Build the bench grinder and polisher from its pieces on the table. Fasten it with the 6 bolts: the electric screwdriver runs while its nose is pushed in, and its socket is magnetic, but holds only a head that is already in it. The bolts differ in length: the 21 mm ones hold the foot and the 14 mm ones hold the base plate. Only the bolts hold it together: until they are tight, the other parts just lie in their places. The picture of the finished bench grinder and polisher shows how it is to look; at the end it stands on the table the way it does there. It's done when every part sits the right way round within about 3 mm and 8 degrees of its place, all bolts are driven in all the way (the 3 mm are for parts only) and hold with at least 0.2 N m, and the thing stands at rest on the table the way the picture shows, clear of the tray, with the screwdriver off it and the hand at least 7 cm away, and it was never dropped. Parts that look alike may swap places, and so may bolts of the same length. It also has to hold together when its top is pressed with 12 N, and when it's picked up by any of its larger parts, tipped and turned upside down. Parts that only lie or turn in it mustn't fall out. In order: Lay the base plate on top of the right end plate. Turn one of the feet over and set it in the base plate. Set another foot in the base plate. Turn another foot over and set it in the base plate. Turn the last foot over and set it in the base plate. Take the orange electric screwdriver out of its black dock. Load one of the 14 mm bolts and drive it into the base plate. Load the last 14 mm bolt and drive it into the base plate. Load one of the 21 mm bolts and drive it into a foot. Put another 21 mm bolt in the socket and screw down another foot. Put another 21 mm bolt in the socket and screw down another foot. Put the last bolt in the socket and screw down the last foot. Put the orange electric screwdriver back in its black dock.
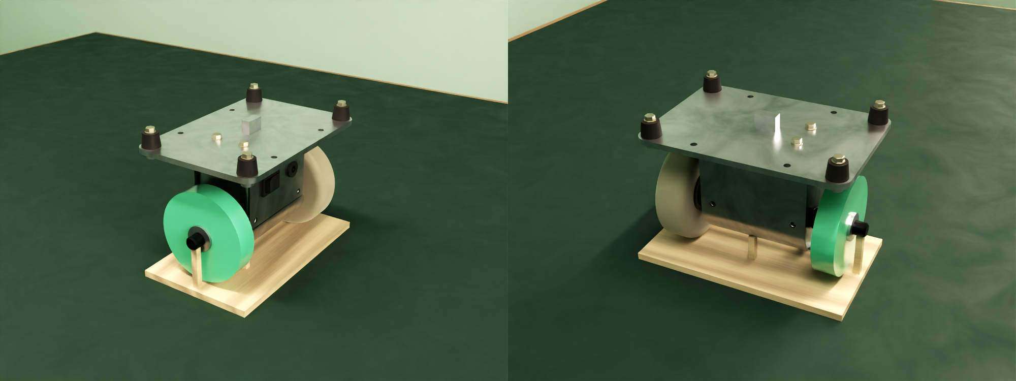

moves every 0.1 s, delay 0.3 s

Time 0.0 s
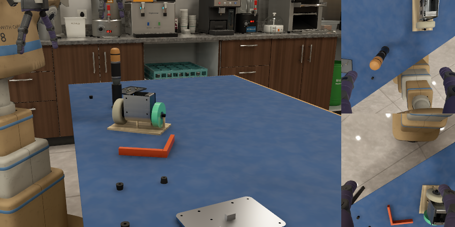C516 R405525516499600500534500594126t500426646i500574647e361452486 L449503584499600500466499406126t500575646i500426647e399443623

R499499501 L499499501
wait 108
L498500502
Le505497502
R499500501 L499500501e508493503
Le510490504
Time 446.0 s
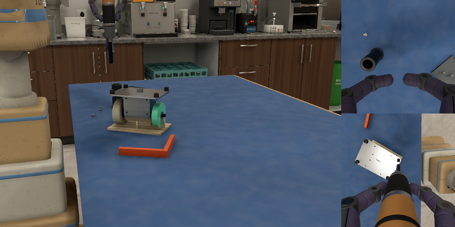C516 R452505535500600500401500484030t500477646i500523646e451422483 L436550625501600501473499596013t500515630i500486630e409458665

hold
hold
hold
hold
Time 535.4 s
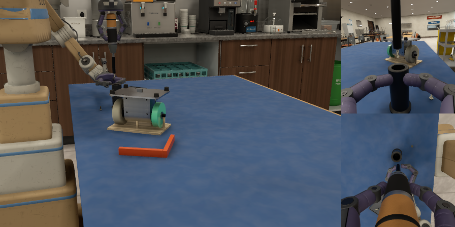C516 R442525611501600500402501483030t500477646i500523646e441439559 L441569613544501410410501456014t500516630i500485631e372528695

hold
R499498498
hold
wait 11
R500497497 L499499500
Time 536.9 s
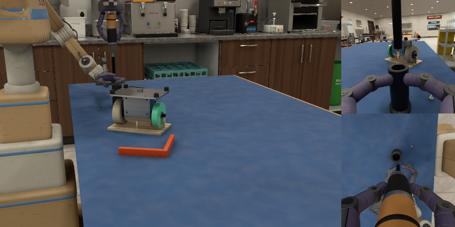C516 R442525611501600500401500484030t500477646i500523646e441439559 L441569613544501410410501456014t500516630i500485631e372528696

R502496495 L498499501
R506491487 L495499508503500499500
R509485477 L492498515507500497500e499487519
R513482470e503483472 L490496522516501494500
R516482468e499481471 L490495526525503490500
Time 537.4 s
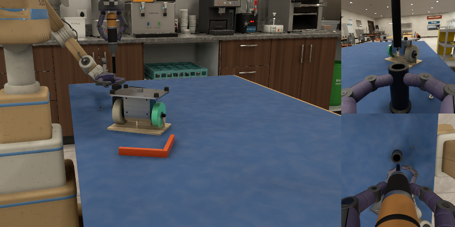C516 R443525610500600500401500484030t500477646i500523646e441439558 L441569614544501410410501456014t500516630i500485631e371528696

R518482466 L490495530532506487500
R518483465 L490495530534508487500
R519487465 L490495530535511488500
R518492465 L490496530535513488500
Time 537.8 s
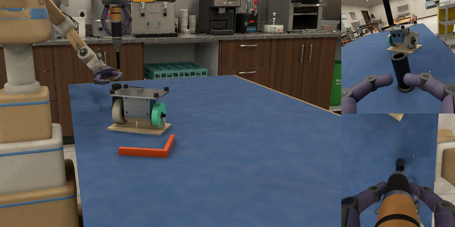C516 R449519598501600500401501484030t500477646i500523646e442433547 L437569624543522412410523462014t500516630i500485631e371519708

R518496465 L490496529534516490500
R519498464e501499475 L489496530534518491500
R520499463 L490496529533520493500
R520498464 L492496528532522495500
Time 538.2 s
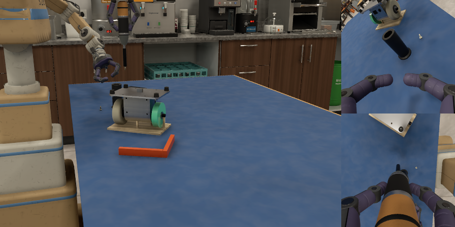C516 R457515585500600500401500484030t500477646i500523646e444430533 L433569635538552424413548489014t500516630i500485631e372502721

R520499463 L493496528531524497500
R519500462 L494496529531526499500
R518501463499500500500 L493497528530527501500
R519502463e498503484 L492496528529528503500e535470476
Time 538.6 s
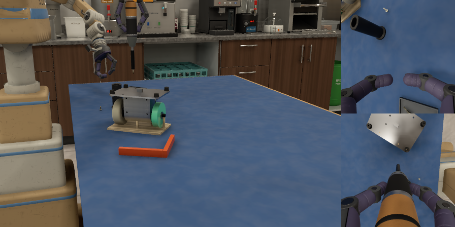C516 R467515568500600500401500484030t500477646i500523646e444430521 L428569651526582449425550544014t500515630i500485631e377487724

R519504465 L491497527526526505500
R518504465 L490496527524525507500
R514506470 L493489520518518506500
R511507478 L496479513511511505500
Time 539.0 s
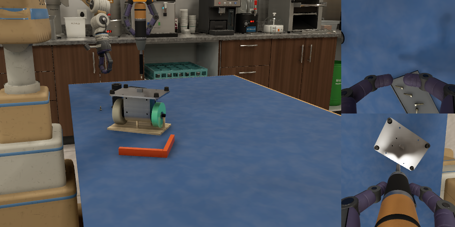C516 R476517553500600500401500484030t500477646i500523646e443432512 L424569664511597480451523584014t500515630i500485631e389475718

R506505487 L497472507506506503500
L498470502
R498498500 L498478500
L499489499
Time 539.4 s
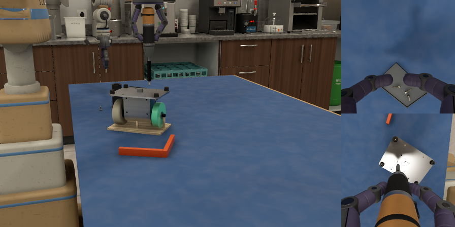C516 R482521541499600500401499484030t500477646i500523646e443435506 L422563673502600500471500596014t500515630i500485631e396466711

L500496499
hold
hold
L498499500
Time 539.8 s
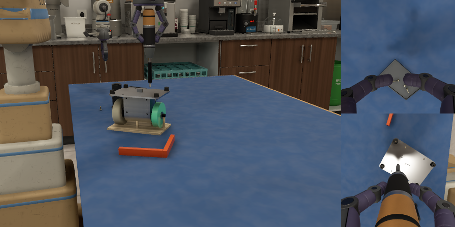C516 R482521540500600500401500484030t500477646i500523646e443436505 L422556673501600501472499596014t500515630i500485631e396461711

hold
hold
hold
hold
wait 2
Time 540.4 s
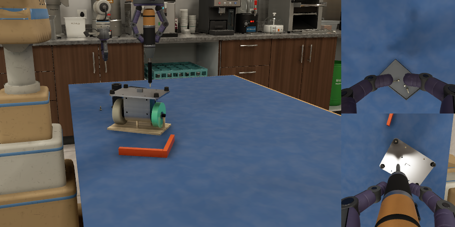C516 R482521540500600500401500484030t500477646i500523646e443436505 L422556673501600501472499596014t500515630i500485631e396460711

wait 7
R498499501
R498502501
R499505500
R499505500
R499503500
hold
hold
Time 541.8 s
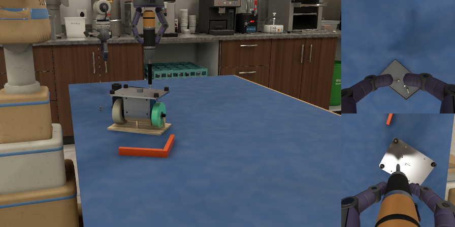C516 R482522541500600500401500484030t500477646i500523646e444437505 L422556673501600501472499596014t500515630i500485631e396460711

R498497501
hold
hold
hold
hold
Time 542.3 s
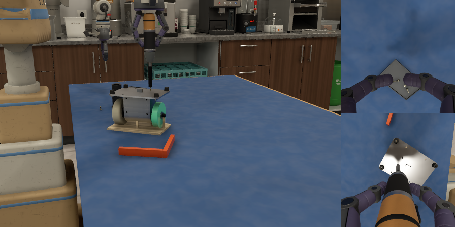C516 R482524541500600500401500484030t500477646i500523646e444437505 L422556673501600501472499596014t500515630i500485631e396460711

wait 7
R498498501
R498499501
hold
R498498500
R498498500
R498499500
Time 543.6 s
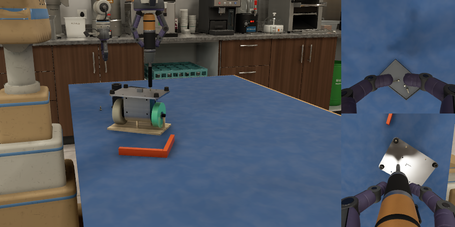C516 R482525541500600500401500484030t500477646i500523646e444438505 L422556673501600501472499596014t500515630i500485631e396460711

hold
R498499500
hold
hold
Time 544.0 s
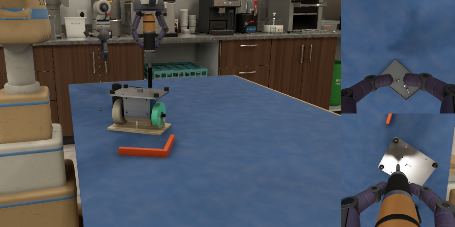C516 R482525541500600500401500484030t500477646i500523646e444438505 L422556673501600501472499596014t500515630i500485631e396460711

R498498501
hold
R498499501
R499499500
hold
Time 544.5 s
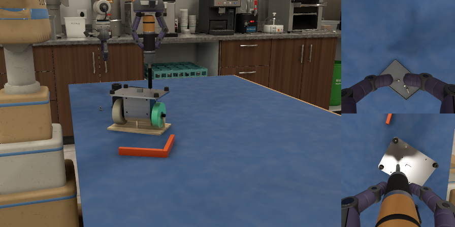C516 R482526541500600500401500484030t500477646i500523646e444438505 L422556673501600501472499596014t500515630i500485631e396460711

R499498499
R498498500
hold
R499498501
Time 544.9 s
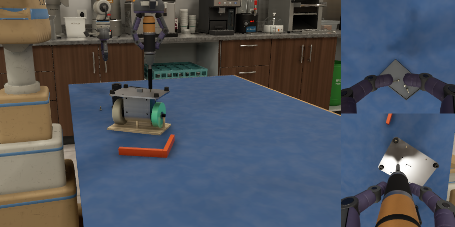C516 R482526541500600500401500484030t500477646i500523646e445438505 L422556673501600501472499596014t500515630i500485631e396460711

R499499501
R498499500
R498499500
hold
R498497500
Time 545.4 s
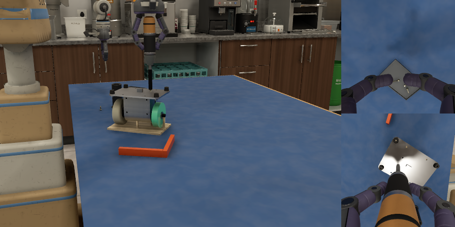C516 R482527541500600500401500484030t500477646i500523646e445439505 L422556673501600501472499596014t500515630i500485631e396460711

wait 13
R499498501
hold
R499498501
hold
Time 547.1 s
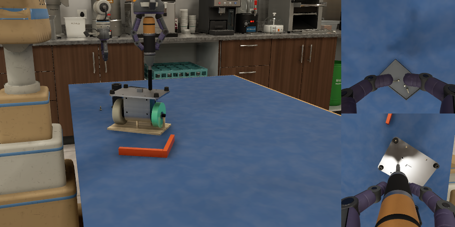C516 R482527541500600500401500484030t500477646i500523646e445439505 L422556673501600501472499596014t500515630i500485631e396460711

R497499501
R496499500
R497498499
R498498498
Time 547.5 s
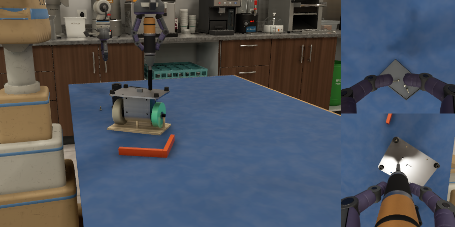C516 R482527541500600499401500484030t500477646i500523646e445439505 L422556673501600501472499596014t500515630i500485631e396460711

R499498498
R500498498
R500498499
R500498501
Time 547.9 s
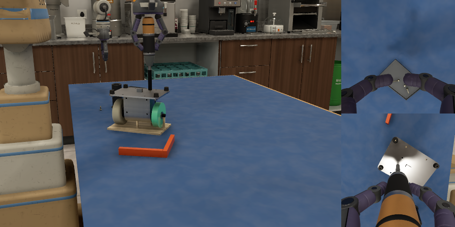C516 R482527541500600500401500484030t500477646i500523646e445439505 L422556673501600501472499596014t500515630i500485631e396460711

R500498502
R499498502
R498498501
R497498500
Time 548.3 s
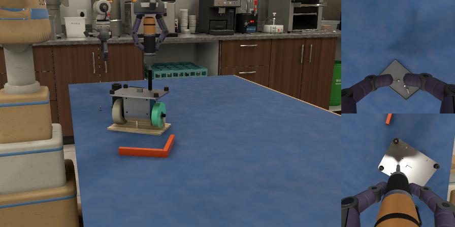C516 R482527541500600500401500484030t500477646i500523646e445439505 L422556673501600501472499596014t500515630i500485631e396460711

hold
hold
hold
hold
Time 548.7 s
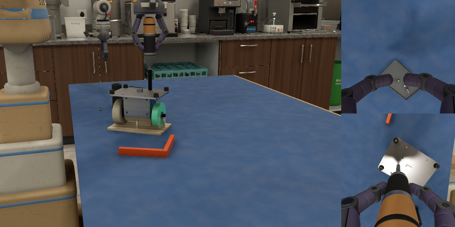C516 R482527541500600499401500484030t500477646i500523646e445439505 L422556673501600501472499596014t500515630i500485631e396460711

hold
Re510527495
hold
hold
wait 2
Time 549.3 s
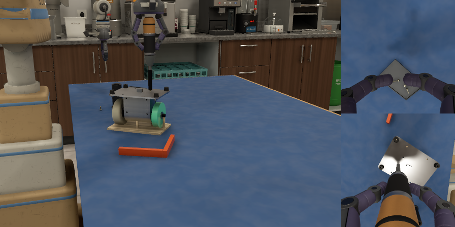C516 R482527541500600500401500484030t500477646i500523646e446443504 L422556673501600501472499596014t500515630i500485631e396460711

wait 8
R498500500
R498501500
hold
R499501500
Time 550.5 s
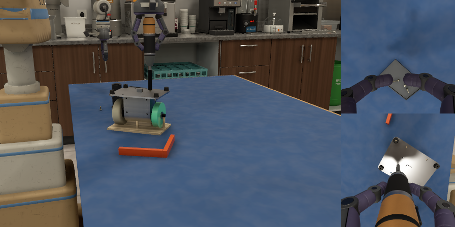C516 R482527541500600500401500484030t500477646i500523646e447446503 L422556673501600501472499596014t500515630i500485631e396460711

hold
R498501500
R498501500
R499502500
hold
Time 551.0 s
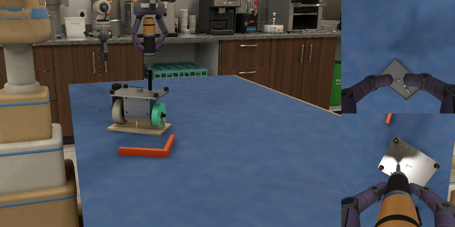C516 R482528541500600500401500484030t500477646i500523646e447446503 L422556673501600501472499596014t500515630i500485631e396460711

hold
hold
R498501499
R498502499
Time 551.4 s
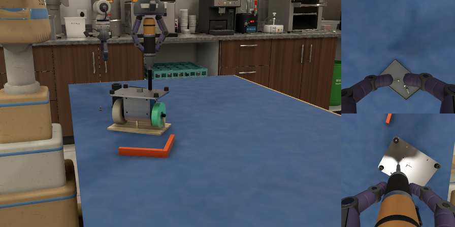C516 R482528541500600500401500484030t500477646i500523646e447446503 L422556673501600501472499596014t500515630i500485631e396460711

hold
hold
hold
hold
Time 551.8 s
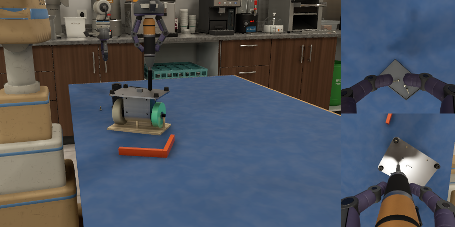C516 R482528541500600500401500484030t500477646i500523646e447446503 L422556673501600501472499596014t500515630i500485631e396460711

hold
Re505514501
hold
hold
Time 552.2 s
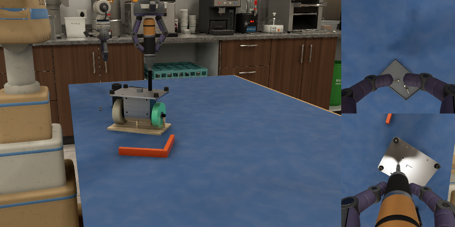C516 R482528541500600500401500484030t500477646i500523646e447446503 L422556673501600501472499596014t500515630i500485631e396460711

hold
hold
hold
R498501500
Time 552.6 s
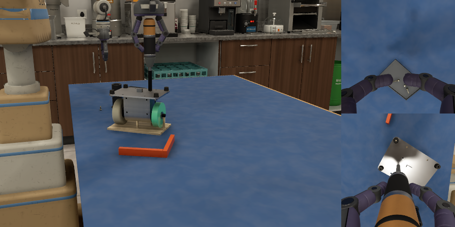C516 R482529541500600500401500484030t500477646i500523646e448450502 L422556673501600501472499596014t500515630i500485631e396461711

R498502500
hold
hold
hold
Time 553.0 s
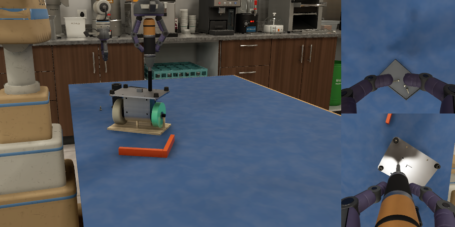C516 R482529541500600500401500484030t500477646i500523646e448450502 L422556673501600501472499596014t500515630i500485631e396461711

R499502500
hold
hold
R498502500
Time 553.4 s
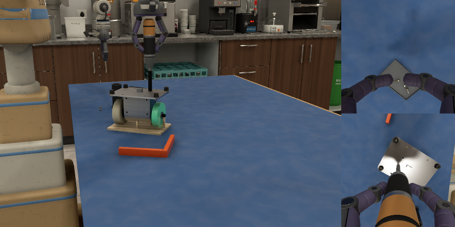C516 R482529541500600500401500484030t500477646i500523646e448450502 L422556673501600501472499596014t500515630i500485631e396461711

hold
hold
hold
R498502499
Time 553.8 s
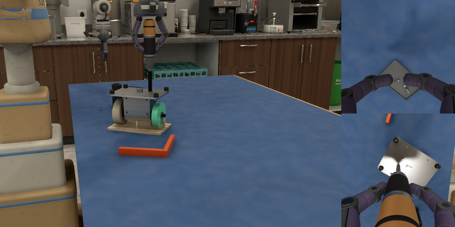C516 R482529541500600500401500484030t500477646i500523646e448450502 L422556673501600501472499596014t500515630i500485631e396461711

hold
hold
hold
hold
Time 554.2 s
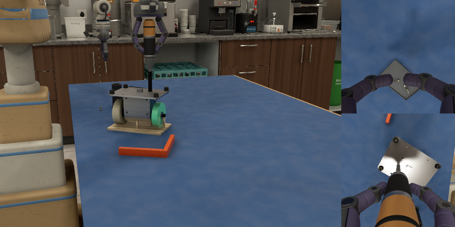C516 R482529541500600500401500484030t500477646i500523646e448450502 L422556673501600501472499596014t500515630i500485631e396461711

R498502500
hold
hold
hold
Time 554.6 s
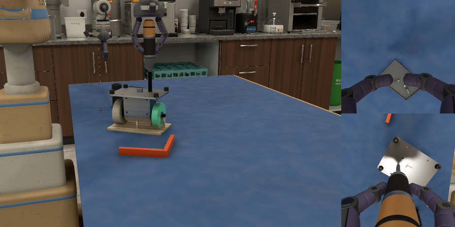C516 R482529541500600500401500483030t500477646i500523646e448450502 L422556673501600501472499596014t500515630i500485631e396461711

hold
R499502500
hold
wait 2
R498502499
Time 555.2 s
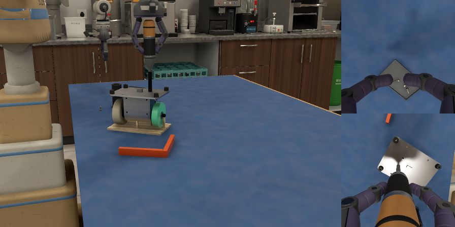C516 R482530541500600500401500484030t500477646i500523646e448450502 L422556673501600501472499596014t500515630i500485631e396461711

hold
hold
hold
hold
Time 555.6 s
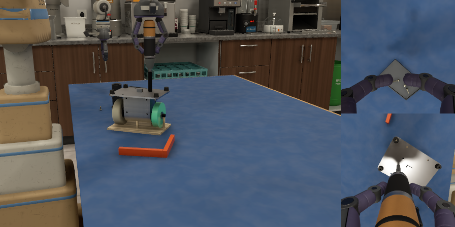C516 R482530541500600500401500484030t500477646i500523646e448450502 L422556673501600501472499596014t500515630i500485631e396461711

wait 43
R498501500
R498499500
R498497500
R498495500e500495504
R498494500
R498493500e499492505
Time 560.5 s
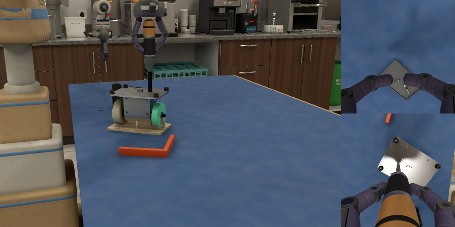C516 R482529541500600500401500484030t500477646i500523646e448450502 L422556673501600501472499596014t500515630i500485631e396461711

R498490500500500500500
R498489501e499490505
R498489501
R499484501e497486507
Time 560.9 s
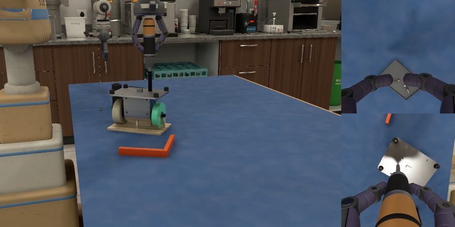C516 R482528541500600500401500484030t500477646i500523646e448448502 L422556673501600501472499596014t500515630i500485631e396461711

R499477501e494480508
R499474501e493478509
R498476501
R498485500e496488508
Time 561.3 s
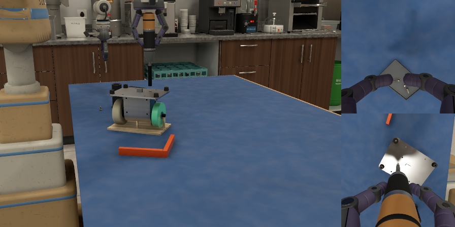C516 R482523541500600500401500484030t500477646i500523646e446443503 L422556673501600501472499596014t500515630i500485631e396460711

R498492500
hold
hold
hold
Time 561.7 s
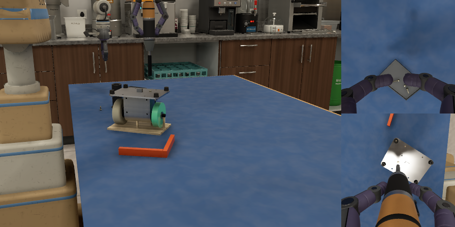C516 R482516541500600499401500484030t500477646i500523646e443436505 L422556673501600501472499596014t500515630i500485631e396460711

R498497500
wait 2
B500493500
B500479500
B500465500
B499453500
